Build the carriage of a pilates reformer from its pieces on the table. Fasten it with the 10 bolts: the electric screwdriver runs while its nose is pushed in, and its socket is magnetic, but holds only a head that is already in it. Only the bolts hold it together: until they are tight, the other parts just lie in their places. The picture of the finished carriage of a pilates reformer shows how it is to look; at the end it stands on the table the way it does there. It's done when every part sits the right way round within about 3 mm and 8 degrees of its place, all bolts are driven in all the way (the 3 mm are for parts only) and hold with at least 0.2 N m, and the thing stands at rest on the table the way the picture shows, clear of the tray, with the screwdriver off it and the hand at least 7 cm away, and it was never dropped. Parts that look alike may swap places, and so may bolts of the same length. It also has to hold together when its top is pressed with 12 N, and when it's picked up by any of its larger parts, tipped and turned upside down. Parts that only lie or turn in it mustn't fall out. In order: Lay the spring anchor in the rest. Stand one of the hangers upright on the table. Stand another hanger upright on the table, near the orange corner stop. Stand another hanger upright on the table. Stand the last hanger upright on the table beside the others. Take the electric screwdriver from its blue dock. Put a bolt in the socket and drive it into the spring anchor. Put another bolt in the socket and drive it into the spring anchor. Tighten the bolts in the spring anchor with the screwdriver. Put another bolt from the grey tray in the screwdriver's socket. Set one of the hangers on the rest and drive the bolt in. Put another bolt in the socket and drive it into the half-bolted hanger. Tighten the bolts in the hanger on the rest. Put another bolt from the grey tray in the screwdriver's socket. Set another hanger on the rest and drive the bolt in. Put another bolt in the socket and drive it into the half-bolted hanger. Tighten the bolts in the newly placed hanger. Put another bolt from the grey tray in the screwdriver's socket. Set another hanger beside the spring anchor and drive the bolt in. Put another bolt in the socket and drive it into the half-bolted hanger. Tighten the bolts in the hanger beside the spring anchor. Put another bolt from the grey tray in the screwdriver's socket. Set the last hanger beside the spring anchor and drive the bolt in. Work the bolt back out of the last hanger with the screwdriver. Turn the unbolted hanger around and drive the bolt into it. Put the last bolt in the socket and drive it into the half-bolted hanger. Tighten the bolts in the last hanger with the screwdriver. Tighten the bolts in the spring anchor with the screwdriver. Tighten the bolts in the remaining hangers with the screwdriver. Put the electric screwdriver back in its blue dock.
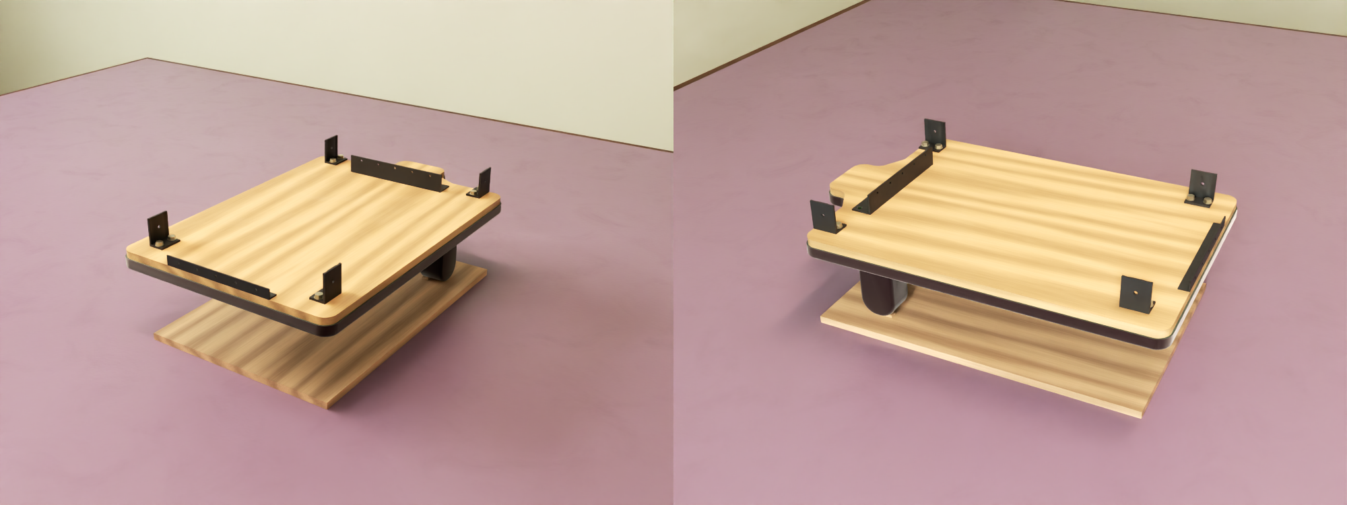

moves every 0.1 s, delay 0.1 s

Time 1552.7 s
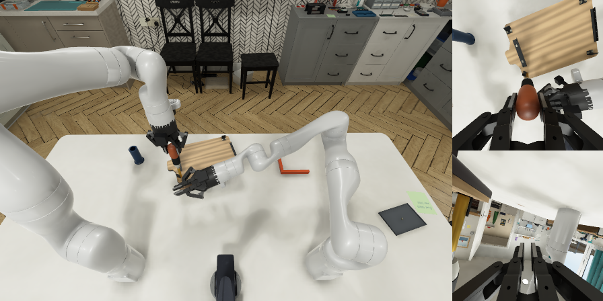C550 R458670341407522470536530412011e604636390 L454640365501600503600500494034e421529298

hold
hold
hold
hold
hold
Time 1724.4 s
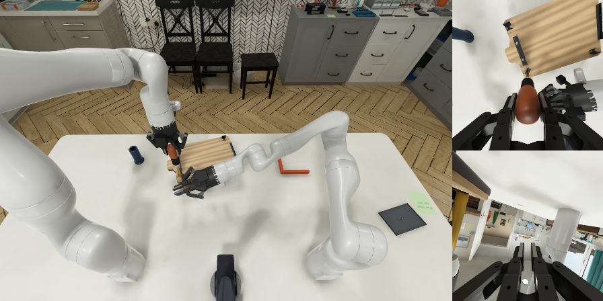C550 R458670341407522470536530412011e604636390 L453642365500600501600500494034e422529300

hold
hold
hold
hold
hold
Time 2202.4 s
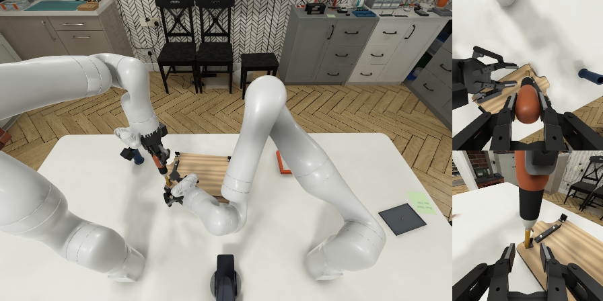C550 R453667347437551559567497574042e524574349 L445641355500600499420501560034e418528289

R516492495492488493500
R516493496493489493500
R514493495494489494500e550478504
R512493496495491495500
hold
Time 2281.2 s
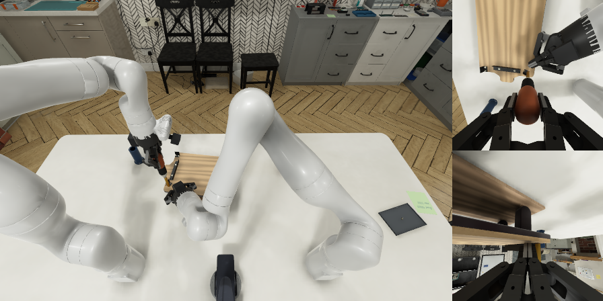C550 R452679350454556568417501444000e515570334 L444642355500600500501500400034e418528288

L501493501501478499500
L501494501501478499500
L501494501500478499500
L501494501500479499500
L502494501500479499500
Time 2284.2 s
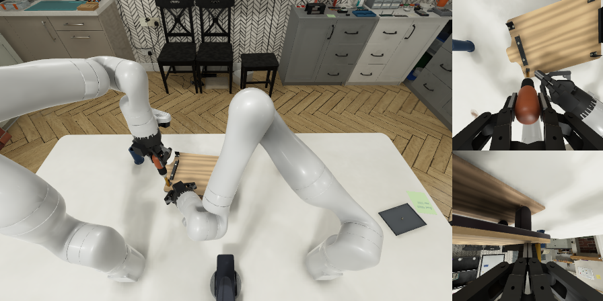C550 R452679350454556568417501444000e515570334 L443642355499600501592501460034e418528288

hold
hold
hold
hold
hold
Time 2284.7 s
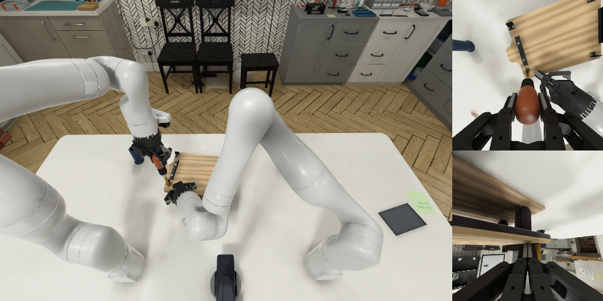C550 R452679350454556568417501444000e515570334 L443642355499600501592501460034e418528288

hold
hold
hold
hold
hold
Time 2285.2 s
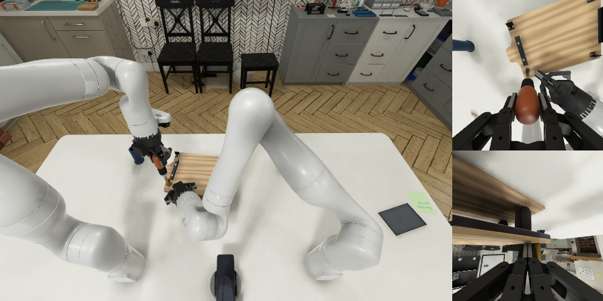C550 R452679350454556568417501444000e515570334 L443642355499600501592501460034e418528288

hold
hold
hold
hold
hold
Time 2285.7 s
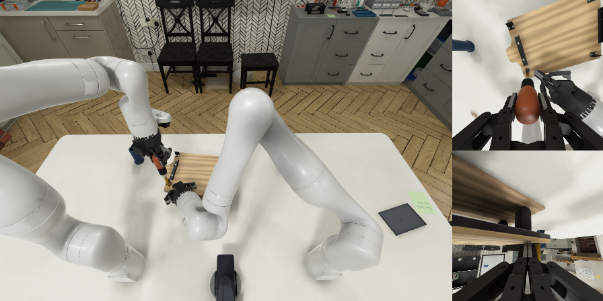C550 R452679350454556568417501444000e515570334 L443642355499600501592501460034e418528287

hold
hold
hold
hold
hold
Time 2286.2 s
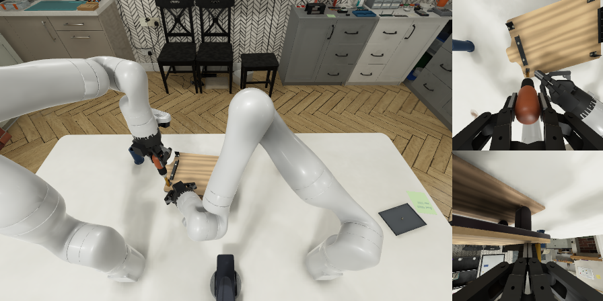C550 R452679350454556568417501444000e515570334 L443642355499600501592501460034e418528287

hold
hold
hold
L501494501500498499500
L501494501500494499500
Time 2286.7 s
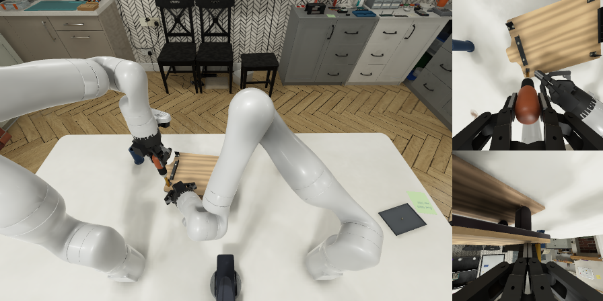C550 R452679350454556568417501444000e515570334 L443642355499600501592501460034e418528287

L501494501500489499500
L501494501500484499500
L501494501500480499500
L501494502500479500500
L501494502500479499500
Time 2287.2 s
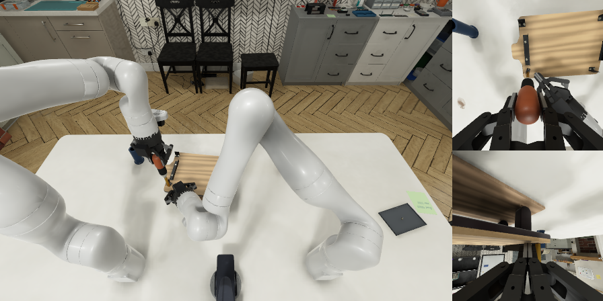C550 R452679350454556568417501444000e515570334 L443642354499600501599501486034e418528287

L501494501500478499500
L501494501500478500500
L501494501500478500500
L501494501500478499500
L501494501500478500500
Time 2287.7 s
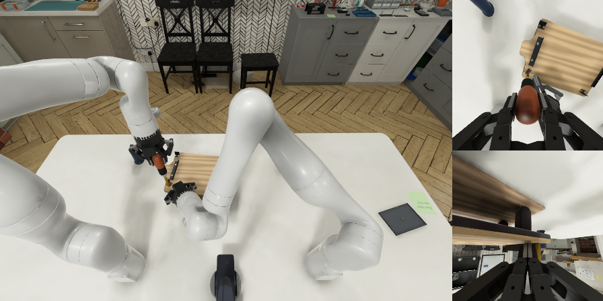C550 R452679350454557568417501444000e515570334 L443642354499600500597501526034e418528288

L502494501501478500500
L501494501500479500500
L501494502500479500500
L501495502500478499500
L501494502500478499500
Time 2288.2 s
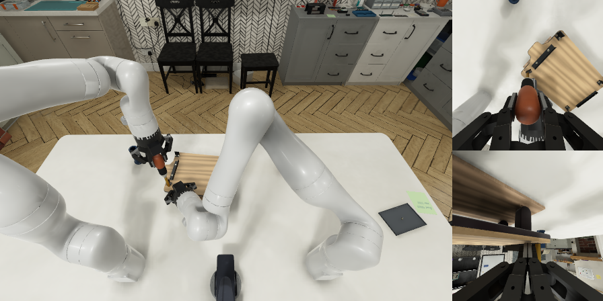C550 R452679350454556568417501444000e515570334 L443642354498600500579501561034e418528288

L501494501500478500500
L501494502500478500500
L501494502500478499500
L501494502500479499500
L501494501500479500500
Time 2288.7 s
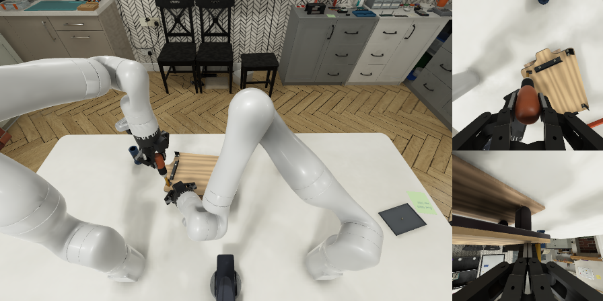C550 R452679350454556569417501444000e515570334 L443642354498600500552501586034e418528288

L501494501500478500500
L501494502500478499500
L501494502500478499500
L501494502500478499500
L501494502500479500500
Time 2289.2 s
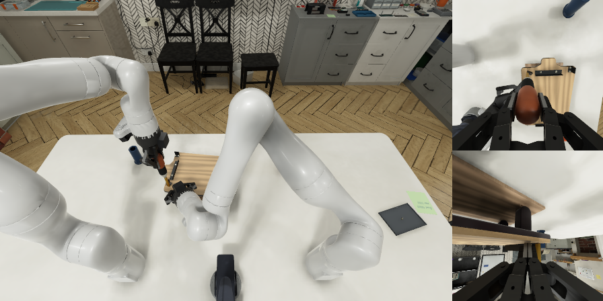C550 R452679350454556568417501444000e515570334 L444642354499600499510501600034e418528288

L501494502500479500500
L501494502500478499500
L501494501500478499500
L501494501500479500500
L501494501500479499500
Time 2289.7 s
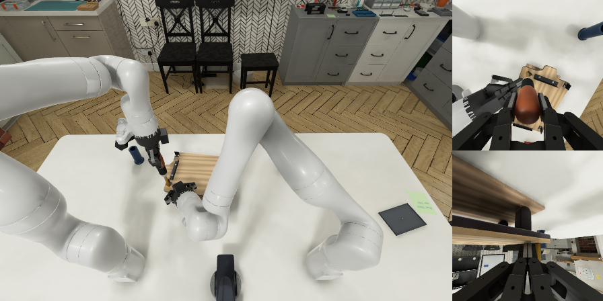C550 R452679350454556568417501444000e515570334 L444642354499600499470501595034e418528289

L501494501500478499500
L501494501500478499500
L501494502500479499500
L500494502500480499500
L501494501500483499500
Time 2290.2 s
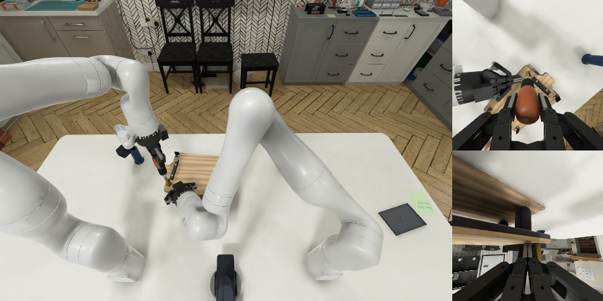C550 R452679350454557568417501444000e515570334 L444642354499600499439501579034e418528289

L501494501500488499500
L501494501500493499500
hold
L501494501500499499500
hold
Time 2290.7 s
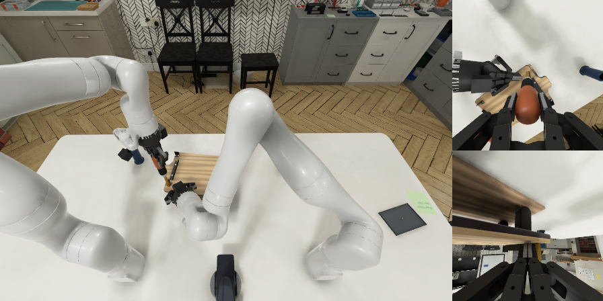C550 R452679350454556568417501444000e515570334 L444642354500600499424500565034e418528289

hold
hold
hold
hold
hold
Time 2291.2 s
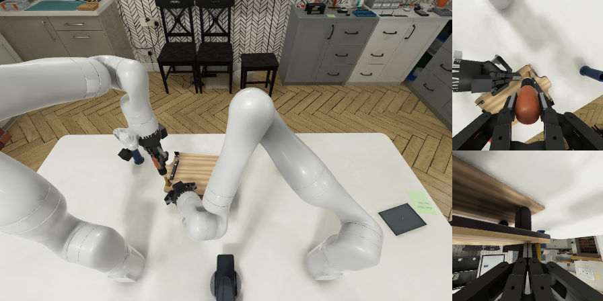C550 R452679350454557568417501444000e515570334 L444642354500600499424500565034e418528289

hold
hold
hold
hold
hold
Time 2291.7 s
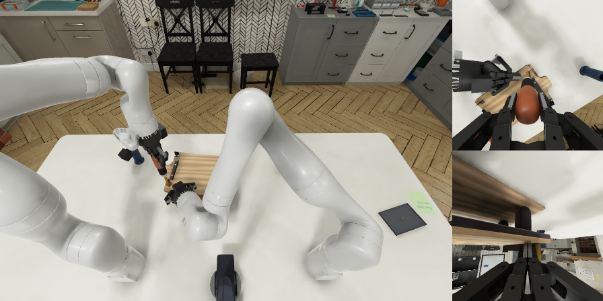C550 R452679350454556568417501444000e515570334 L445642354500600499424501565034e418528288

hold
hold
hold
hold
hold
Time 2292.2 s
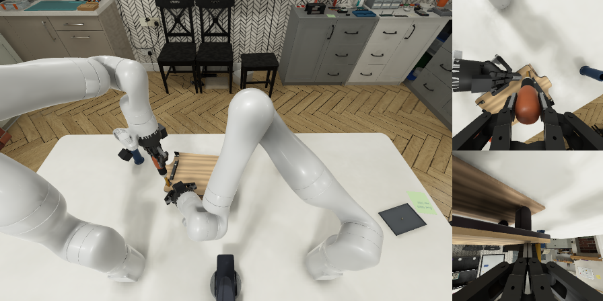C550 R452679350454556569417501444000e515570334 L445642354500600499424501565034e418528288

hold
hold
hold
hold
hold
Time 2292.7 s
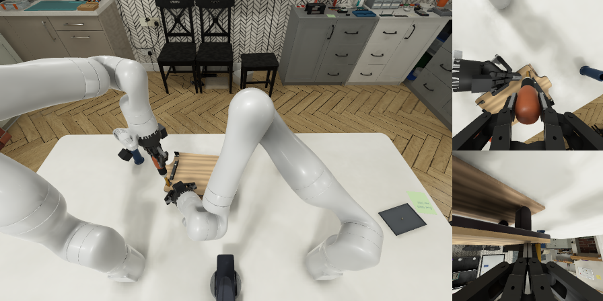C550 R452679350454556568417501444000e515570334 L445642354500600499424501565034e418528288

hold
L500494501500500500500
hold
hold
hold
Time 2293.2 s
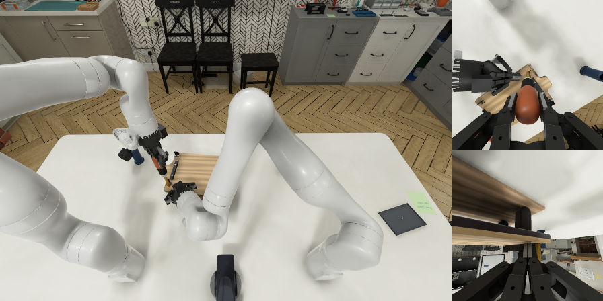C550 R452679350454556568417501444000e515570334 L445642354500600499424501565034e418528288

hold
hold
hold
hold
hold
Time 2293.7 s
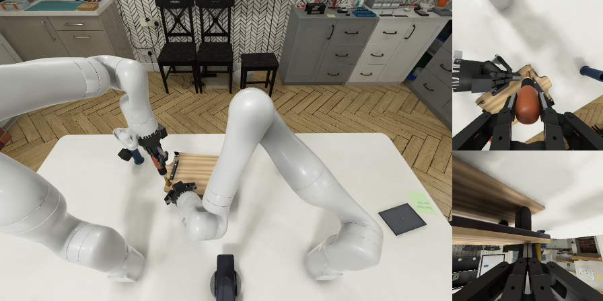C550 R452679350454557568417501444000e515570334 L444642354500600499424501565034e418528289

L501494501
hold
hold
hold
hold
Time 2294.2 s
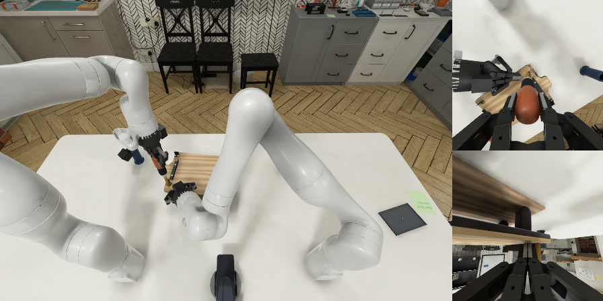C550 R452679350454556568417501444000e515570334 L444642354500600499424501565034e418528288

hold
hold
hold
hold
hold
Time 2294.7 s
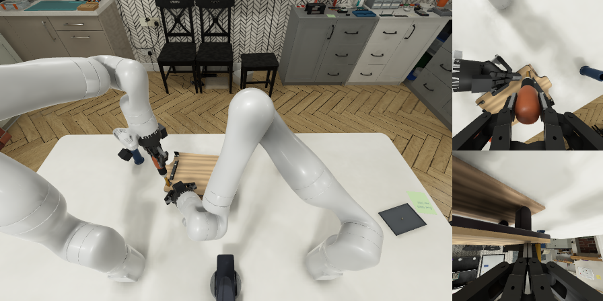C550 R452679350454556568417501444000e515570334 L445642354500600499424501565034e418528288

hold
hold
hold
hold
hold
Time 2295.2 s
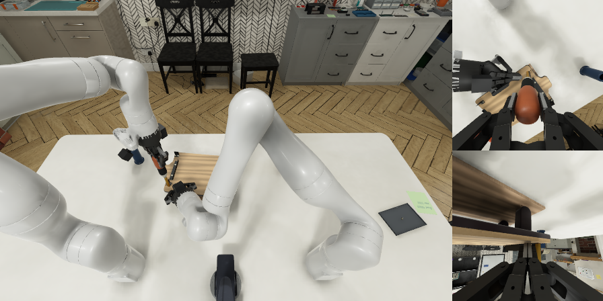C550 R452679350454556569417501444000e515570334 L445642354500600499424501565034e418528288

hold
hold
hold
hold
hold
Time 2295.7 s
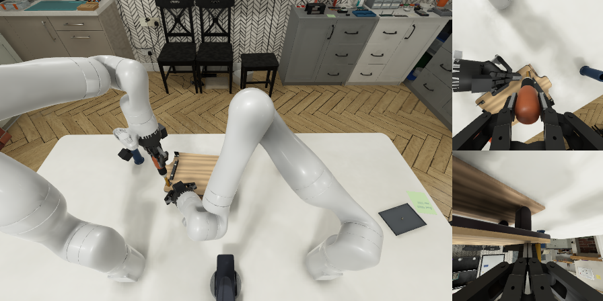C550 R452679350454556568417501444000e515570334 L445642354500600499424501565034e418528289

hold
hold
hold
hold
hold
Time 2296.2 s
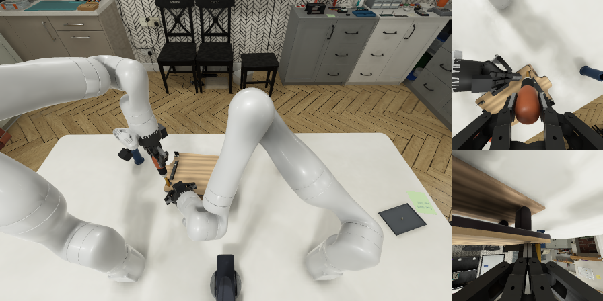C550 R452679350454556568417501444000e515570334 L445642354500600499424501565034e418528289

hold
hold
hold
hold
hold
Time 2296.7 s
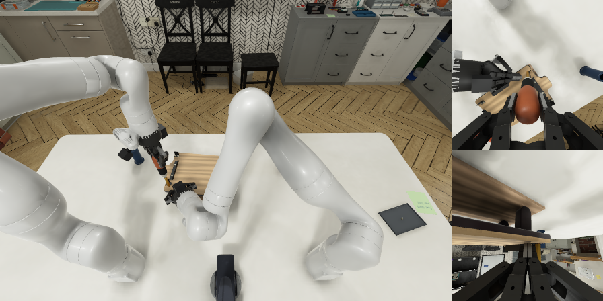C550 R452679350454556568417501444000e515570334 L444642354500600499424501565034e418528289

hold
hold
hold
hold
hold
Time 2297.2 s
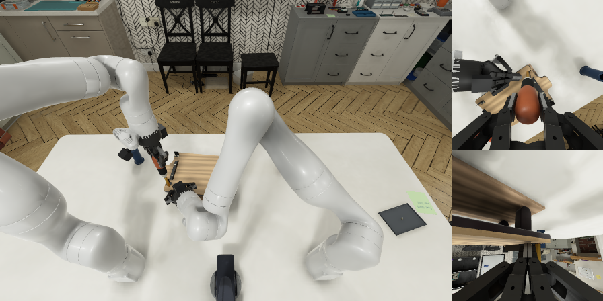C550 R452679350454556568417501444000e515570334 L445642354500600499424501565034e418528289

hold
hold
hold
hold
hold
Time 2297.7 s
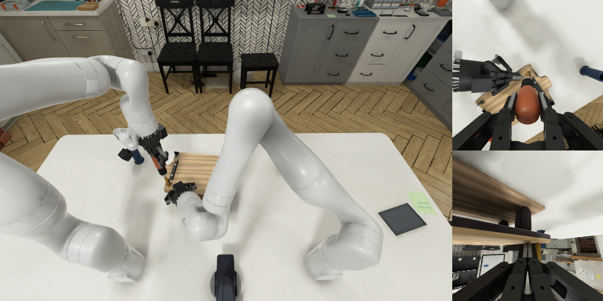C550 R452679350454556569417501444000e515570334 L445642354500600499424501565034e418528288

hold
hold
hold
hold
hold
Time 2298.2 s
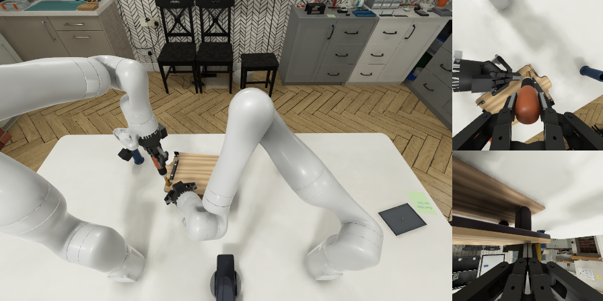C550 R452679350454556568417501444000e515570334 L445642354500600499424501565034e418528289

hold
hold
hold
hold
hold
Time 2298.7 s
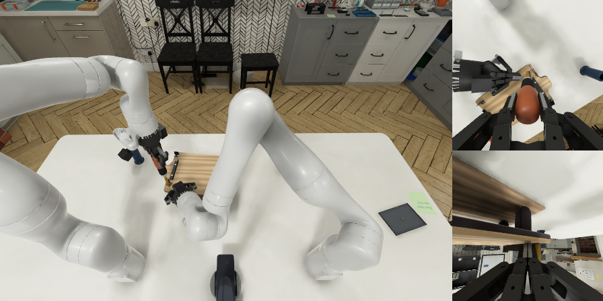C550 R452679350454556568417501444000e515570334 L445642354500600499424501565034e418528288

hold
hold
R502508498 L500495501
R502507498 L500496501
R502506498
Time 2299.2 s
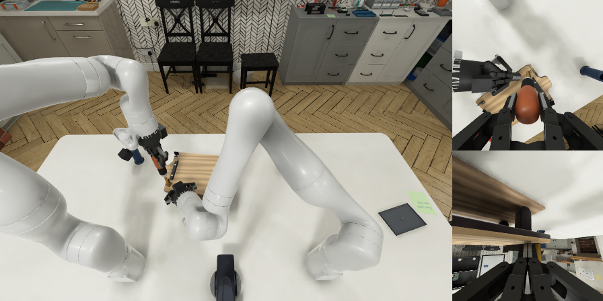C550 R452679350454557568417501444000e515570334 L445642354500600499424501565034e418528289

R502504498 L500497501
R502503498e500503505 L500498501
R499504497 L500499501
R499503498 L500500502
R500502498 L501500501
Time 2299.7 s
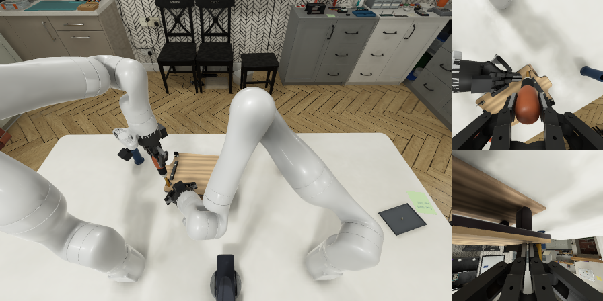C550 R453679350454557568417501444003e516570335 L444642354500600498424501565034e418528289

R501499497
hold
R499502499
hold
hold
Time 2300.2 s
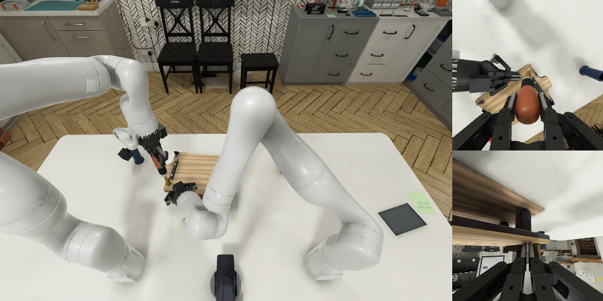C550 R453679349454558567418501443003e516569335 L444642354500600499424501565034e418528289

R500501500
hold
hold
hold
hold
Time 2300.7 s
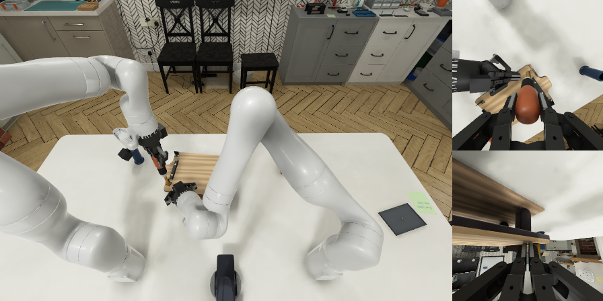C550 R453679349454558567418501443003e516569335 L444642354500600499424501565034e418528289

hold
R500499499
hold
R499501500
hold
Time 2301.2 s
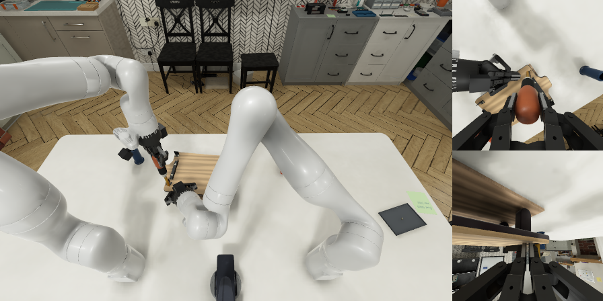C550 R453679349454558567418501443004e516569335 L444642354500600499424501565034e418528289

hold
hold
hold
R501499500
hold
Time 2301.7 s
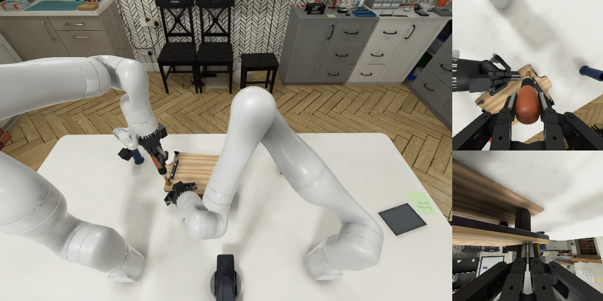C550 R453679349454558567418501443003e516569335 L444642354500600499424501565034e418528289

R500501501
R499502501
hold
R500499500
hold
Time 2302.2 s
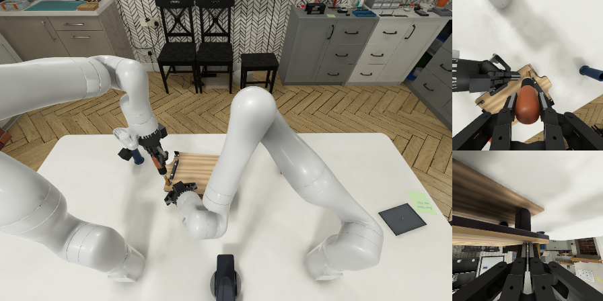C550 R453679349454558567418501443003e516569335 L444642354500600499424501565034e418528289

hold
hold
R500498500
hold
R500498500
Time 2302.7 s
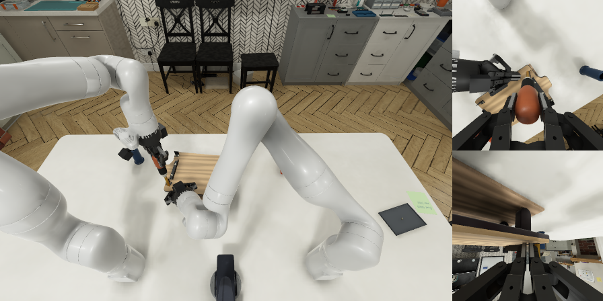C550 R453679349454558567418501443004e516569335 L444642354500600499424501565034e418528289

hold
hold
hold
hold
hold
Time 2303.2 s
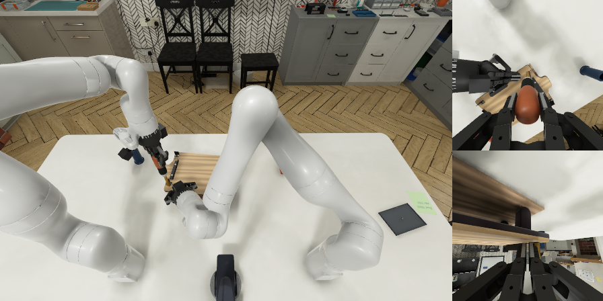C550 R453678349454558567418501443004e517569335 L444642354500600499424501565034e418528289

hold
hold
hold
hold
hold
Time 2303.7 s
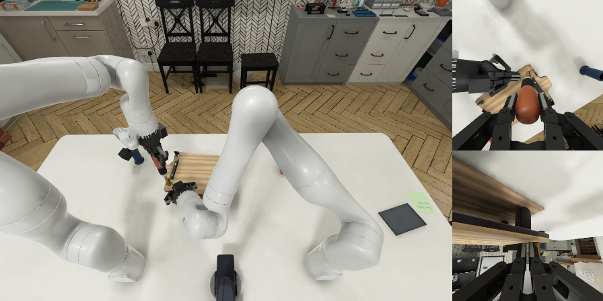C550 R453678349454558567418501443004e517569335 L444642354500600499424501565034e418528289

hold
hold
hold
hold
hold
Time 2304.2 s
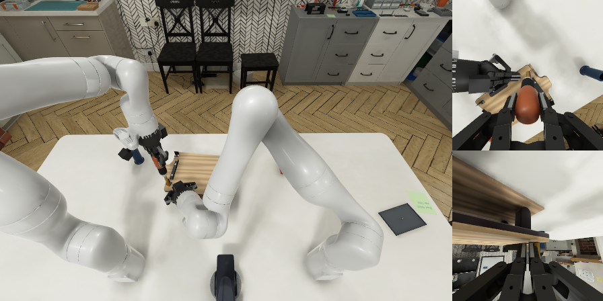C550 R453678349454558567418501443004e517569335 L444642354500600499424501565034e418528289

hold
hold
hold
hold
hold
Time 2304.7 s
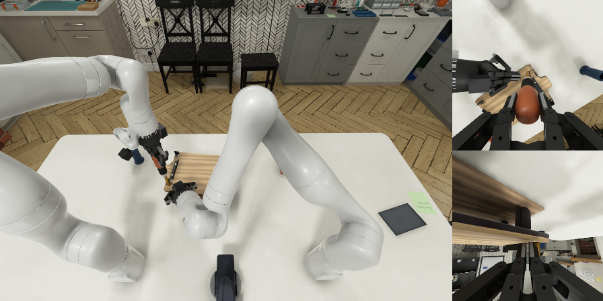C550 R453678349454558567418501443004e517569335 L445642354500600499424501565034e418528289

hold
hold
hold
hold
hold
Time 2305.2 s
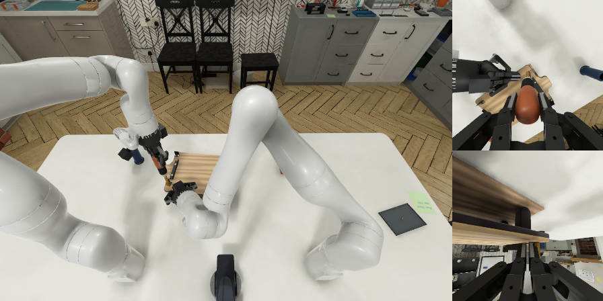C550 R453678349454558567418501443004e517569335 L444642354500600499424501565034e418528289

hold
hold
hold
hold
hold
